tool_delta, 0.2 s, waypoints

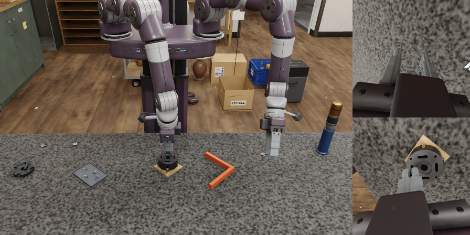R -29 663 867, 1 98 21, -2 21 -98, 4. L 336 650 820, -7 86 -50, 2 50 87, 36. Base. Camera 748, 0 53 85, 100 0 0

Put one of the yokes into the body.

R500500500500500500496 L477522493483490508500 B500500500
